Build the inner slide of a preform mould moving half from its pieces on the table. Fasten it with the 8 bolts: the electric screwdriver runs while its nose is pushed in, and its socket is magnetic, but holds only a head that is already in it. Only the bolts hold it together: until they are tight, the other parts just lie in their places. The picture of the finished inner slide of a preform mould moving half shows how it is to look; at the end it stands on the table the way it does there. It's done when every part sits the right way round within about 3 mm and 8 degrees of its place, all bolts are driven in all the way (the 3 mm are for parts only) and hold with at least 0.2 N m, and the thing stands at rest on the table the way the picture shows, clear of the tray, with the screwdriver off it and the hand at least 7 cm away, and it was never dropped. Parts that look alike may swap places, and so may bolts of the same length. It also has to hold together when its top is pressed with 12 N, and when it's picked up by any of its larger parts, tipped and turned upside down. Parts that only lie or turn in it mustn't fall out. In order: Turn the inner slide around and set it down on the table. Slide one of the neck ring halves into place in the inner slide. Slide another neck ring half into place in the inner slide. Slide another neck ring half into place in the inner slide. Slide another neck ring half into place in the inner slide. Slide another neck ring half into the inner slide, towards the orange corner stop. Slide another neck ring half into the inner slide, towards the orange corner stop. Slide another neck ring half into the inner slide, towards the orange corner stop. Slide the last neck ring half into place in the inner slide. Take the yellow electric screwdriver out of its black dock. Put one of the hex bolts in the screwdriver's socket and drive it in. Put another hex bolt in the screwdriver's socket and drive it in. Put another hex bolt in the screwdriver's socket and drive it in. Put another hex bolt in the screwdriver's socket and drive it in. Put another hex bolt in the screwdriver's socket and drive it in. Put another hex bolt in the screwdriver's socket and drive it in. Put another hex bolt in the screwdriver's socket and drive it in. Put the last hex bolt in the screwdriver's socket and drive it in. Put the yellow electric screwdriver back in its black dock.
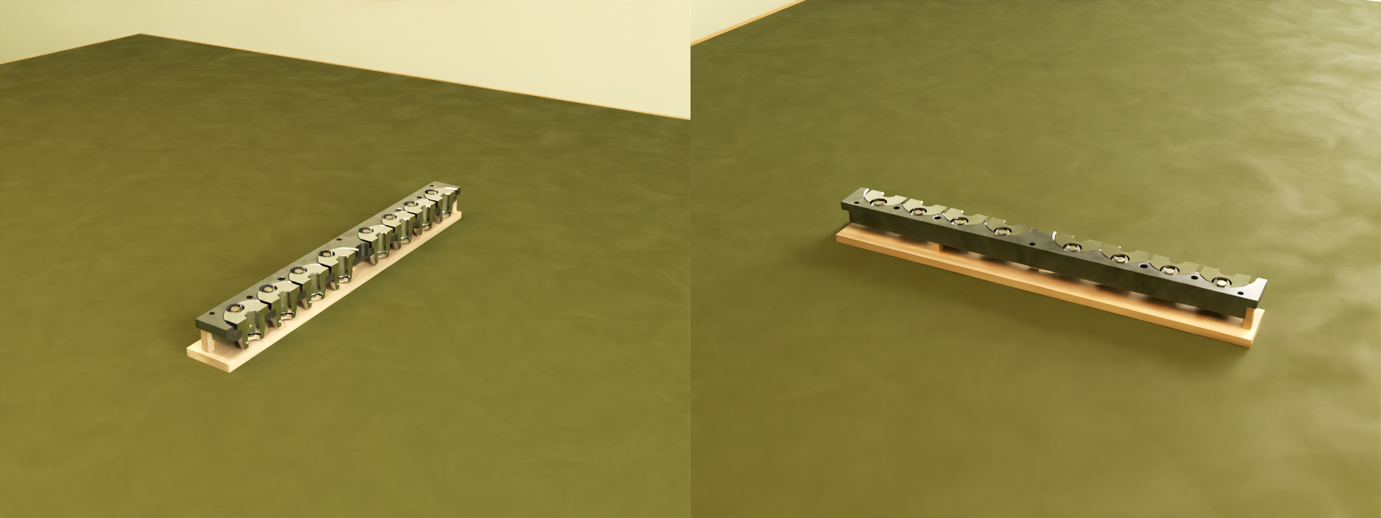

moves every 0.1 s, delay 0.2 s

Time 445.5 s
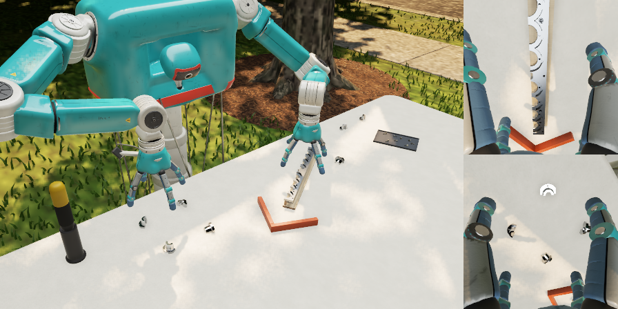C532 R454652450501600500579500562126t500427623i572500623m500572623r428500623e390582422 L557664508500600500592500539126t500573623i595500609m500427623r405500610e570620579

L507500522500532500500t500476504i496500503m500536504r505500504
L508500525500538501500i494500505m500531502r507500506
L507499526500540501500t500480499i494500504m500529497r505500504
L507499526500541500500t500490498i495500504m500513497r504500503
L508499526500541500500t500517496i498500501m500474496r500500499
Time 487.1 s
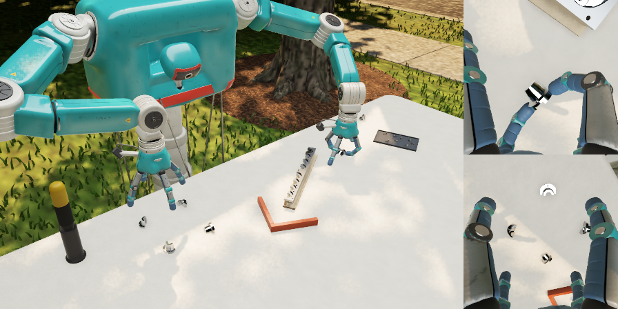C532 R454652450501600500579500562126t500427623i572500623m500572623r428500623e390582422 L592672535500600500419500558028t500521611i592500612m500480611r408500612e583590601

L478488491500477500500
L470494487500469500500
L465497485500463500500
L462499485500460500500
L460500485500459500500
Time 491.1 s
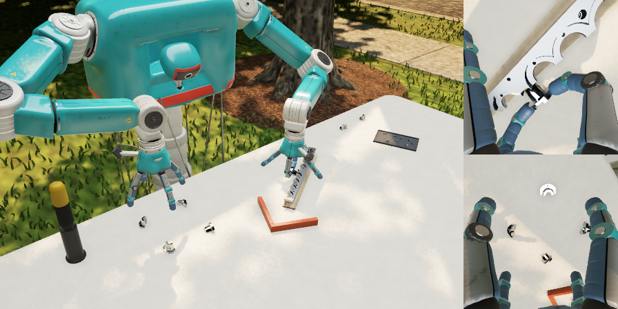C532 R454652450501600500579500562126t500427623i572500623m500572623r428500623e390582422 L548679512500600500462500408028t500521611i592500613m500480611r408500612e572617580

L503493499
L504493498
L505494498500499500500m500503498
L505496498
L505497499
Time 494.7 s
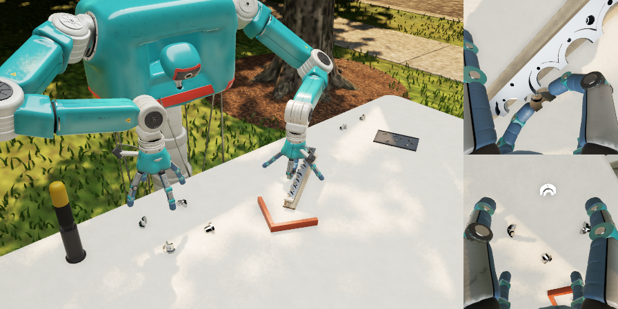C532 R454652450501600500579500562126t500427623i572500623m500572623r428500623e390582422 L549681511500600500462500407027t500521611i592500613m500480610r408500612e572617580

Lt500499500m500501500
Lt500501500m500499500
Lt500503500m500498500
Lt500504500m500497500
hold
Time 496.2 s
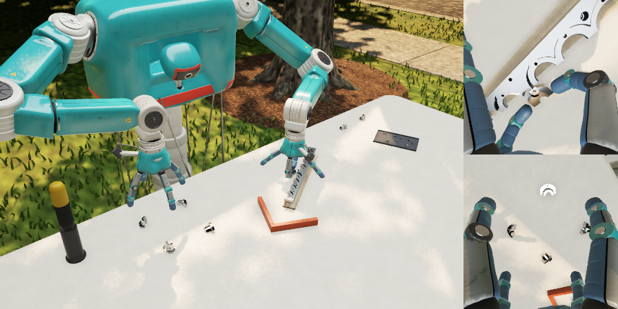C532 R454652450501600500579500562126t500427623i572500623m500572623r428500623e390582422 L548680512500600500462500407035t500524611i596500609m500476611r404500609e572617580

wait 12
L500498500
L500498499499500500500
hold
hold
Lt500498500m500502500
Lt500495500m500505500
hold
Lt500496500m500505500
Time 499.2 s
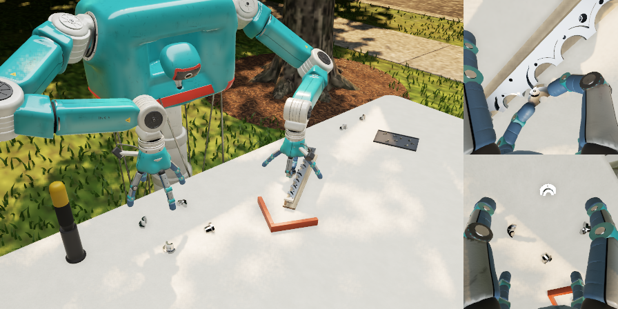C532 R454652450501600500579500562126t500427623i572500623m500572623r428500623e390582422 L548679512500600499462499407026t500520611i588500615m500480611r411500614e572617580

L500492501t500495497i494500503m500509495r503500502
L501489502i494500503r504500502
L503490507t500494497m500509495r503500502
L505493514i495500502r504500502
L508495523i496500502r504500502
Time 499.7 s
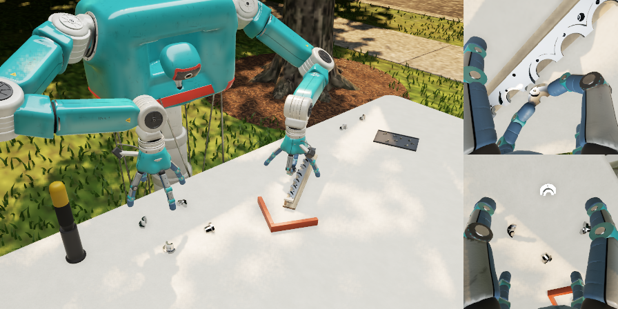C532 R454652450501600500579500562126t500427623i572500623m500572623r428500623e390582422 L549676513500600499462499407026t500520611i580500620m500481611r417500619e573616581

L511497529r503500501
L513498531r503500501
L512498529r503500501
L510498524r504500502
L507498519500501500500
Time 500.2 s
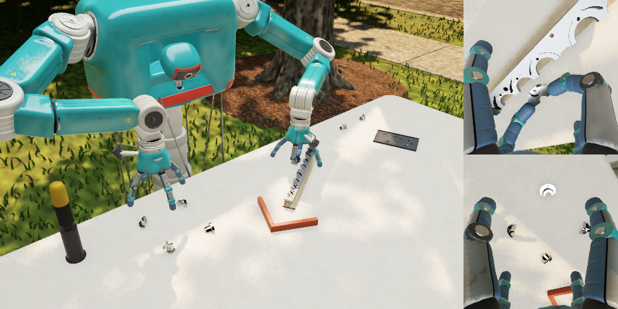C532 R454652451501600500579500562126t500427623i572500623m500572623r428500623e390582422 L555676527500600499462499407026t500520611i576500622m500481611r422500621e576610596

L505498514
L503498508
hold
hold
L500498501
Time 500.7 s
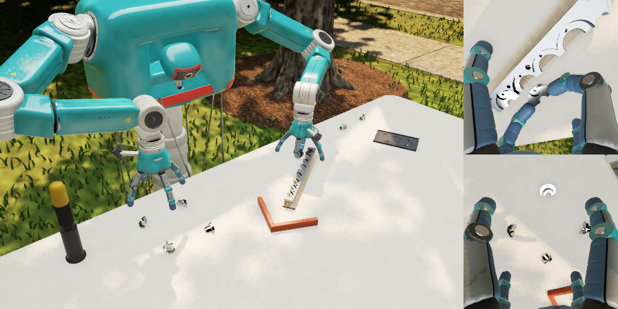C532 R454652450501600500579500562126t500427623i572500623m500572623r428500623e390582422 L557676533500600499461499408026t500520611i576500622m500481611r425500622e577607602

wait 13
L502499499
L504499498
L505499498t500494496
L505499499
L505499499
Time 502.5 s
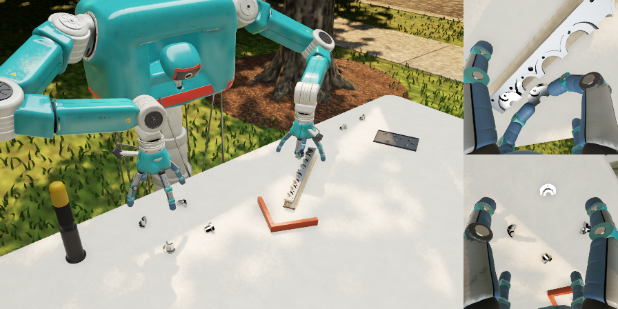C532 R454652450501600500579500562126t500427623i572500623m500572623r428500623e390582422 L559676533500600499462499408026t500520611i576500622m500481611r425500622e577606602

L505498499
L505498498
L504499498
L503499499
L502499500
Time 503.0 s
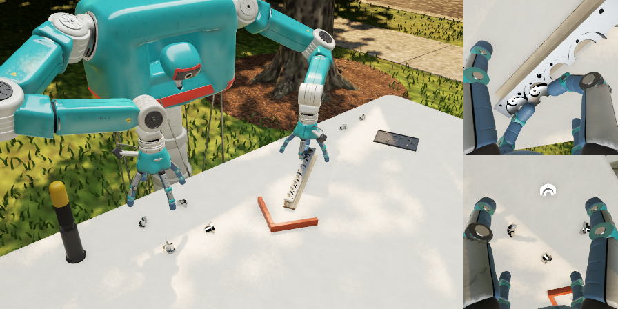C532 R454652450501600500579500562126t500427623i572500623m500572623r428500623e390582422 L561676532500600499462499408026t500520611i576500622m500481611r425500622e577606601

L502499500
hold
L500499500
L500500500
hold
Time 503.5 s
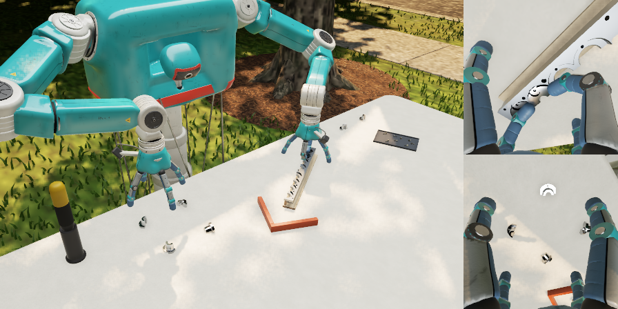C532 R454652450501600500579500562126t500427623i572500623m500572623r428500623e390582422 L562676532500600499462499408026t500520611i576500622m500481611r425500622e577606601

L500500500
L500499500
hold
hold
hold
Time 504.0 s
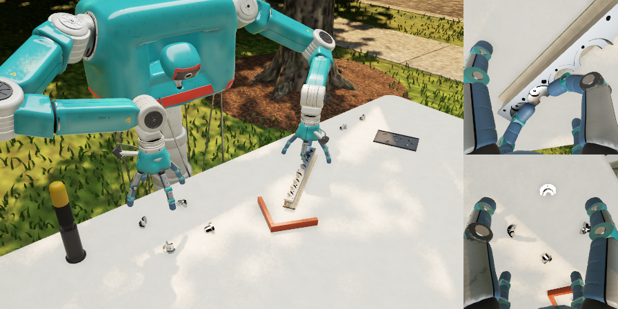C532 R454652451501600500579500562126t500427623i572500623m500572623r428500623e390582422 L562677532500600499462499408026t500519611i577500621m500480611r423500621e577606601

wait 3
Lt500491495i502500499m500513493r498500499
L500498500t500487491m500520487r497500499
Lt500491494i501500500m500514492r498500499
Lt500499499i499500500m500503499r501500500
Lt500502500m500499500r502500501
Lt500503500m500497500
Lt500504500m500496500
L499499501m500496500
Lt500502500
Li502500500m500497500r499500499
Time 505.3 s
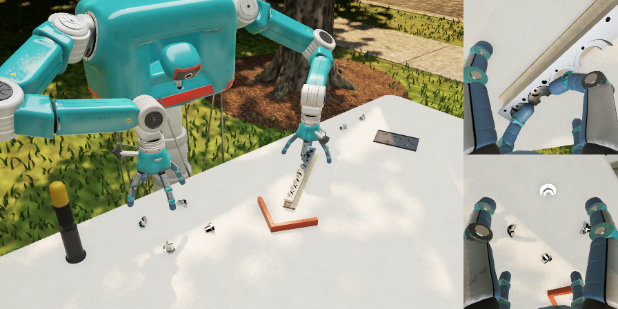C532 R454652450501600500579500562126t500427623i572500623m500572623r428500623e390582422 L562677531500600499462499408032t500523611i575500621m500478611r425500622e577606601

L500496501t500501500m500497500
L500492500i501500500
L500488500t500502500i506500497r493500496
L499485500t500501500i511500493r489500494
L500486500i511500493r488500493
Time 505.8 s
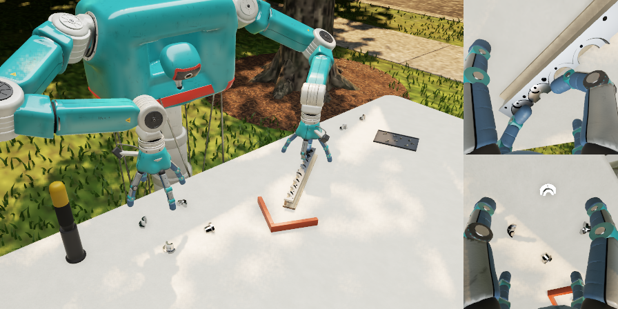C532 R454652450501600500579500562126t500427623i572500623m500572623r428500623e390582422 L562674532500600499462499408037t500525611i579500620m500474611r421500620e578605601

L500489500i511500493r487500491
L500493501i508500494r489500492
Li507500495
Li505500496r496500497
Lr498500498
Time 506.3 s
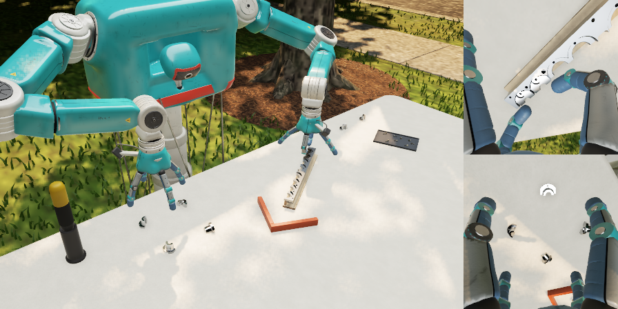C532 R454652450501600500579500562126t500427623i572500623m500572623r428500623e390582422 L562670532500600499462499408038t500525611i595500610m500474611r405500609e578603602

hold
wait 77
L500496501
L500493502
L503490505500501500500
L507490510500503500500
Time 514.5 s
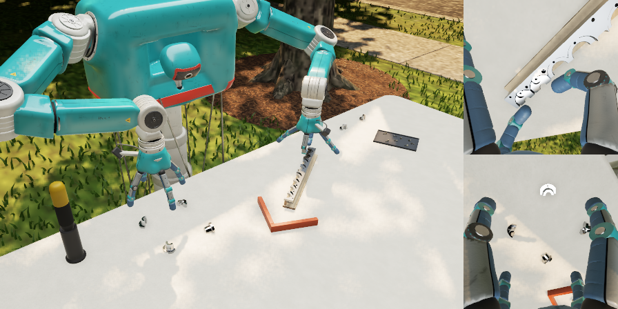C532 R454652450501600500579500562126t500427623i572500623m500572623r428500623e390582422 L563670532500600499462499408038t500525611i596500609m500474611r404500608e579602602

L510493514500504500500
L510496515500504500500
L512497516500505500500
L516498522500507500500
L522498530500509500500
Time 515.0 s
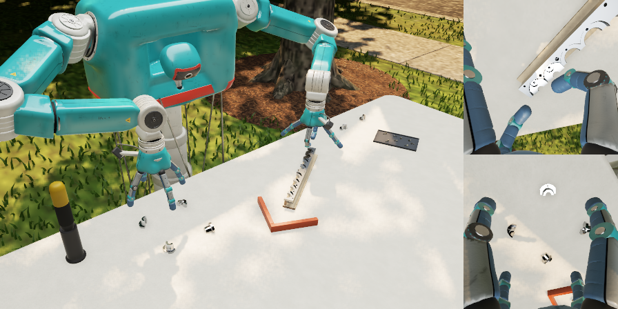C532 R454652451501600500579500562126t500427623i572500623m500572623r428500623e390582422 L567667538500600499456499410038t500525611i596500609m500474611r404500608e579596609

L527498536500511500500
L531499540500513500500
L533499541500513500500
L533499541500513500500
L532499542500513500500
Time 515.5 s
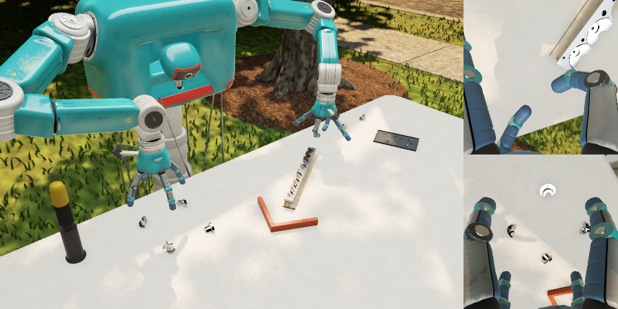C532 R454652451501600500579500562126t500427623i572500623m500572623r428500623e390582422 L581667556500600499439499421038t500525611i596500609m500474611r404500608e577580622

L532499542500513500500
L533499541500513500500
L532499539500512500500
L528499536500511500500
L523500531501509500500
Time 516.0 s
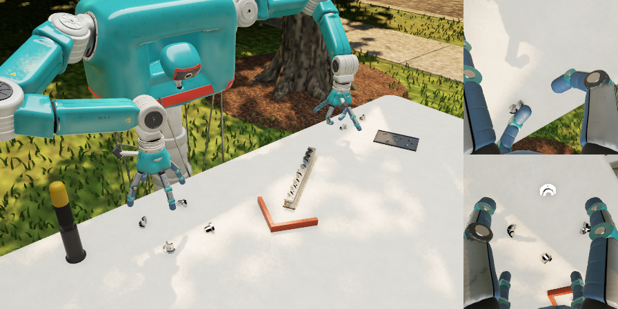C532 R454652451501600500579500562126t500427623i572500623m500572623r428500623e390582422 L599667578500600499422499437038t500525611i596500609m500474611r404500608e573568629

L518505524501507499500
L513510516500506499500
L507514509
L503515504500501500500
L500512502
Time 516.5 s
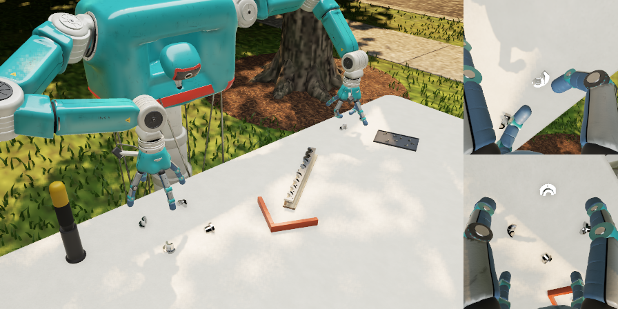C532 R454652451501600500579500562126t500427623i572500623m500572623r428500623e390582422 L609671591500600500414500449038t500525611i596500609m500474611r404500608e573569630

L499507500
hold
hold
hold
hold
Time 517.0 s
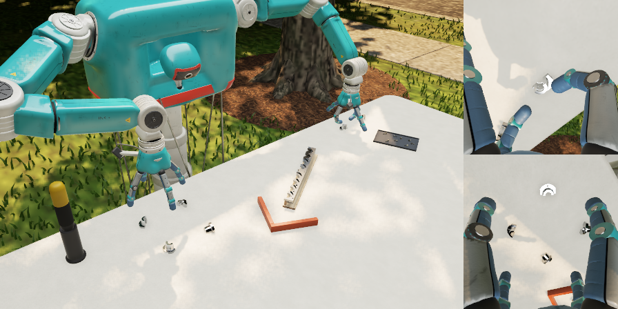C532 R454652451501600500579500562126t500427623i572500623m500572623r428500623e390582422 L610676592500600500414500449038t500525611i596500609m500474611r404500608e573573630

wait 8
Lm500501500
L499502500
L499507499500501500500t500498500
L499510499m500502499r500500501
L499510500t500498499i498500502m500502499r501500502
L499508501i497500503m500503499r503500503
L500505501r505500504
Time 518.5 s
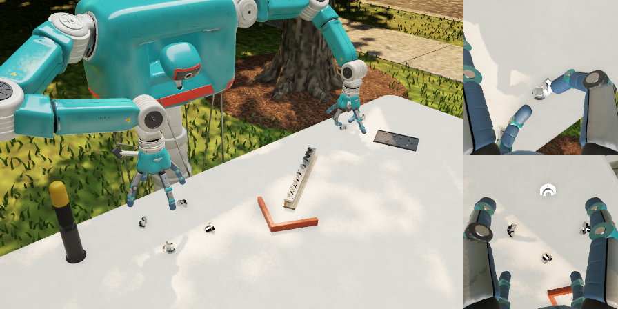C532 R454652451501600500579500562126t500427623i572500623m500572623r428500623e390582422 L609679591500600500413500450035t500524611i596500609m500476611r404500608e573577629

L500503501t500499500i497500502
Li498500502
Lm500501500
Lt500499500i497500502
Li498500501m500501500
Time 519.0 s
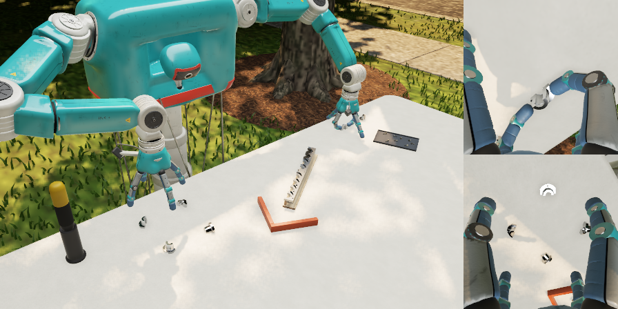C532 R454652451501600500579500562126t500427623i572500623m500572623r428500623e390582422 L609682591500600500413500450031t500522610i592500612m500478610r412500615e573579629

Lt500499500m500501500
Lt500499500i498500501m500501500
Lt500499500m500501500
Lt500499500m500501500
Lt500499500m500501500
Lm500501500
Lt500499500m500501500
Lm500501500
Lt500499500
Lm500501500
Lt500499500
Lm500501500
Lt500499500m500501500
hold
Lt500499500m500501500
hold
Lm500501500
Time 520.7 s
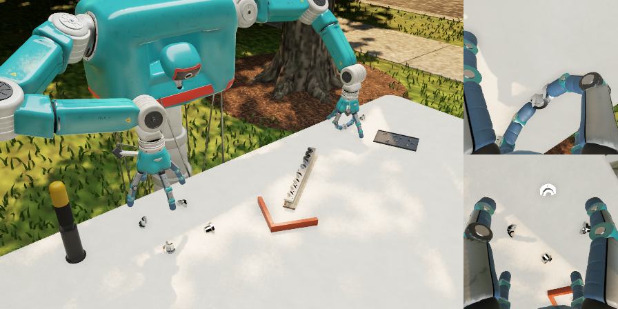C532 R454652451501600500579500562126t500427623i572500623m500572623r428500623e390582422 L609682592500600500413500450022t500518610i588500614m500483610r412500615e573578629

Lt500499499
hold
Lt500499500m500501500
hold
hold
Lt500499500
Lm500501500
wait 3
Lm500502500
L500499499
Lt500499500
L500499498
L501499497
L502499497t500498499m500502499
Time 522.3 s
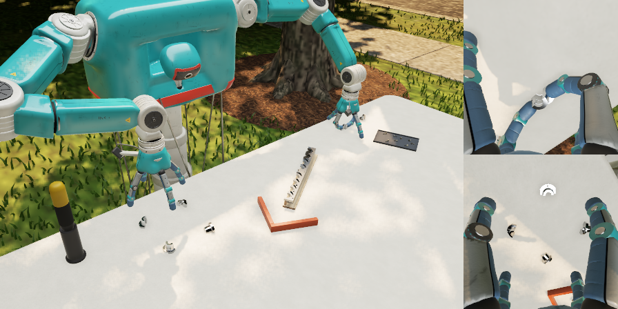C532 R454652451501600500579500562126t500427623i572500623m500572623r428500623e390582422 L609682591500600500413500450020t500517611i588500614m500483610r412500615e573579629

L502499497
L501499497
L501500497t500499500
L501501498
L501501498
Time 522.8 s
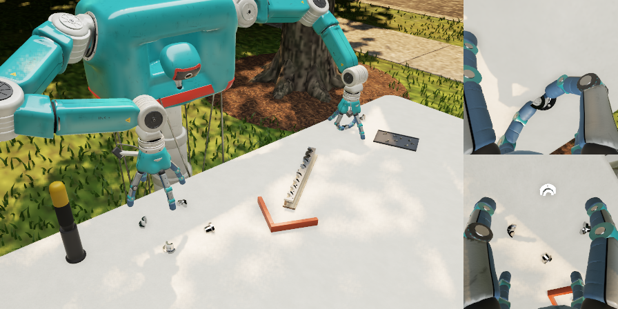C532 R454652451501600500579500562126t500427623i572500623m500572623r428500623e390582422 L610683589500600500413500450019t500516610i588500614m500483610r412500615e574580628

L501501499
Lm500501500r498500499
L500500500t500500499m500499500r500500501
Lt500502500m500498500
Lt500503500m500497500
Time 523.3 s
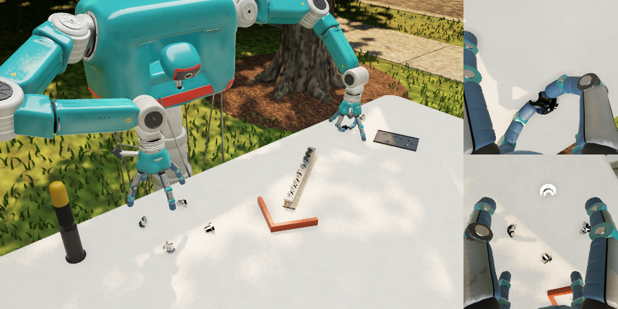C532 R454652450501600500579500562126t500427623i572500623m500572623r428500623e390582422 L611683588500600500413500450020t500517611i588500614m500483611r411500615e574582627

Lt500505500m500496500
Lt500508500i502500498m500492500r498500498
Li504500497r498500499
Li505500496m500495501r492500493
Li505500497r493500494
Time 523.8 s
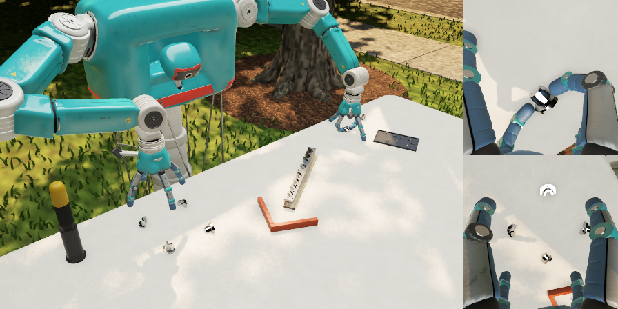C532 R454652451501600500579500562126t500427623i572500623m500572623r428500623e390582422 L611683588500600500413500450034t500524611i589500613m500476610r411500615e574582627

Li504500497r493500493
Li503500498r496500497
Li501500499
Li502500498
Lr501500501
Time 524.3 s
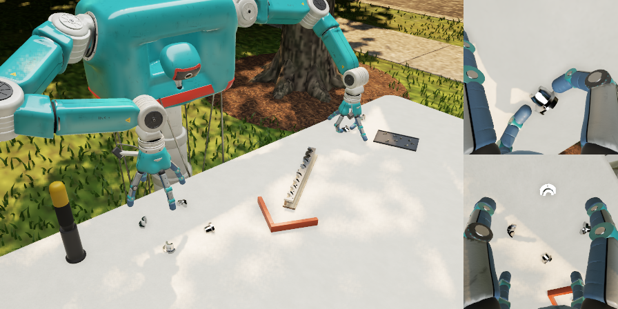C532 R454652451501600500579500562126t500427623i572500623m500572623r428500623e390582422 L611684588500600500413500450038t500526611i595500610m500474611r404500608e574582627

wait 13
L499498502
L497498505i502500498m500501500
L496499506t500498500i501500499m500503499r502500502
L497500505i499500500r504500504
Lt500499501i503500497m500501500r500500499
Li503500497m500499500r499500499
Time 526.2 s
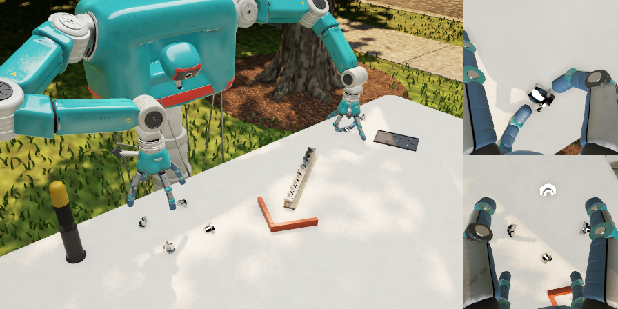C532 R454652451501600500579500562126t500427623i572500623m500572623r428500623e390582422 L610684590500600500413500450036t500525611i594500611m500476611r404500609e573581628

Lt500498500m500503500
Lt500495500i503500497m500505500
hold
Lt500496500m500505500
Lt500500499m500501499
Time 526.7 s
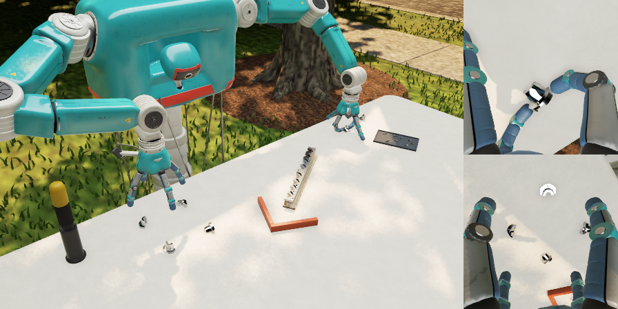C532 R454652451501600500579500562126t500427623i572500623m500572623r428500623e390582422 L610684590500600500413500450030t500522611i593500611m500479611r404500608e573581628

Li502500498m500502498r503500503
Li501500499r504500504
Lt500498499m500503499
Li501500500r502500502
hold
hold
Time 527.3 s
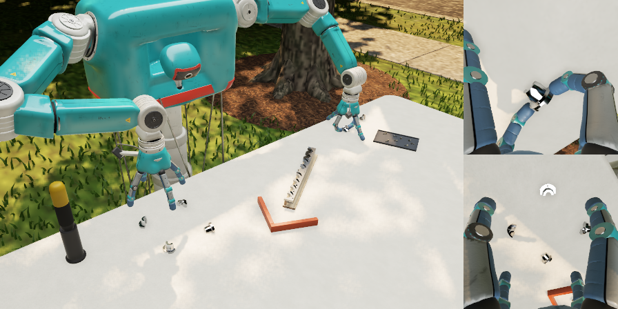C532 R454652451501600500579500562126t500427623i572500623m500572623r428500623e390582422 L610684590500600500413500450028t500522611i592500612m500480611r407500612e573581628

Li499500501
Li497500502
L500496501
L500489501i499500501r501500501
L500481501i497500502
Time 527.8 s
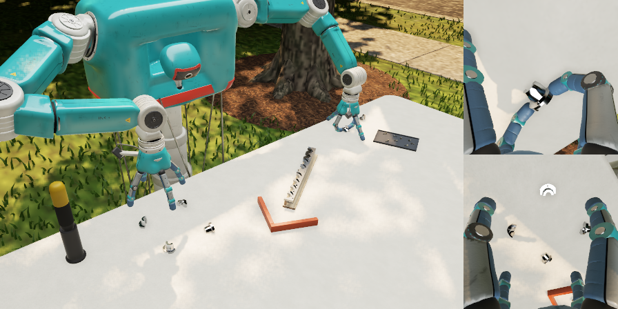C532 R454652451501600500579500562126t500427623i572500623m500572623r428500623e390582422 L610684590500600500413500450028t500521611i591500613m500480611r407500612e573581628

L499471500
L497466499i499500501
L495469496i499500500m500503498
L492477492500498500500
L488486486500496500500i500500499
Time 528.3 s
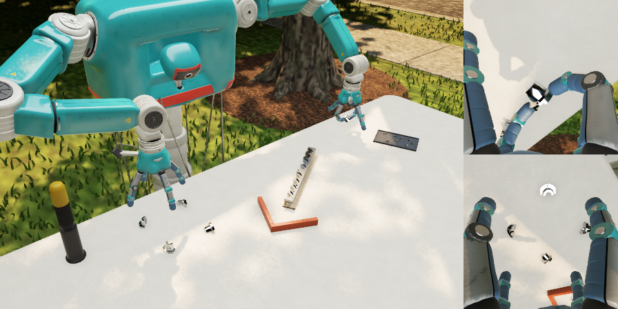C532 R454652451501600500579500562126t500427623i572500623m500572623r428500623e390582422 L609670590500600500413500450028t500521611i589500614m500480611r408500613e573569630

L481492479500495501500i501500500m500503499
L474496472500493501500
L469497467500491500500i499500501
L467499464500491500500i500500499
L467499462499491500500i502500498
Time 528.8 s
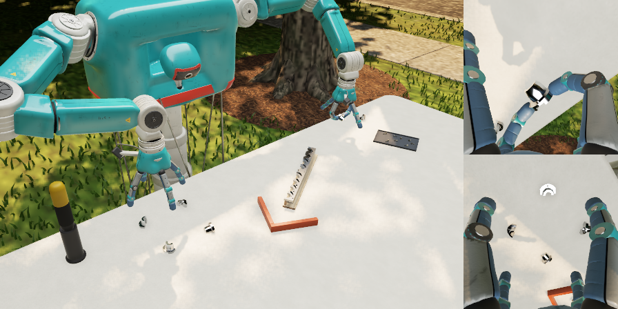C532 R454652451501600500579500562126t500427623i572500623m500572623r428500623e390582422 L597667577500600500420500440028t500521611i589500614m500480611r408500613e574568629

L466499461499490500500i500500499
L466499462500490500500i499500501
L466499462500490500500
L466499462500491500500
L466499462500491500500
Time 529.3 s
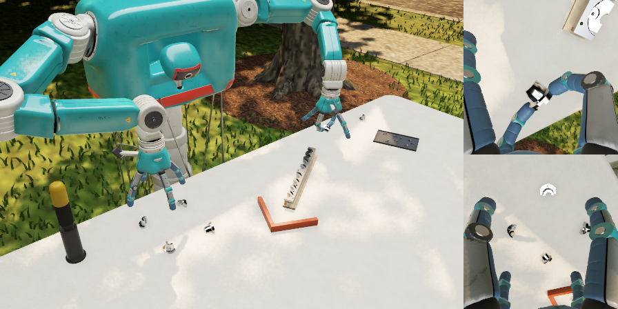C532 R454652451501600500579500562126t500427623i572500623m500572623r428500623e390582422 L579667556500600500432500427028t500521611i589500614m500480611r408500613e577582622

L467499462500490500500
L468499462500490500500
L468499463500491500500e501528463
L467498464500491500500
L467498464500491500500
